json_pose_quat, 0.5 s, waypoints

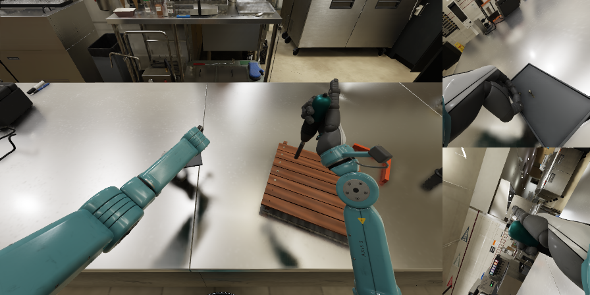R 516 -173 350, 46 79 40, 87 -50 -2, 0, tips 67 96 78, 20 29 80, 5 25 66. L 582 170 -3, 18 -6 -98, -1 -100 6, 0, tips 18 -41 105, 19 -53 106, 6 -45 63. Base. Head 0 48. Camera 151 0 591, 67 0 -74, 0 -100 0
{"right": {"position": [0.516, -0.173, 0.350], "rotation": [0.422, -0.479, -0.269, -0.721], "gripper": 0.000, "thumb": [0.067, 0.096, 0.078], "index": [0.020, 0.029, 0.080], "middle": [0.005, 0.025, 0.066]}, "left": {"position": [0.582, 0.170, -0.003], "rotation": [0.028, 0.996, -0.002, 0.088], "gripper": 0.000, "thumb": [0.018, -0.041, 0.105], "index": [0.019, -0.053, 0.106], "middle": [0.006, -0.045, 0.063]}, "base": [0.000, 0.000, 0.000], "head": [-0.001, 0.839]}

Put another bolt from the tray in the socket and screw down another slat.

{"right": {"position": [0.516, -0.170, 0.351], "rotation": [0.421, -0.481, -0.270, -0.720], "thumb": [0.065, 0.096, 0.080], "index": [0.021, 0.029, 0.069], "middle": [0.005, 0.029, 0.060]}, "left": {"position": [0.582, 0.167, 0.029], "rotation": [0.038, 0.994, -0.014, 0.102], "thumb": [0.018, -0.046, 0.102], "index": [0.020, -0.048, 0.103]}}
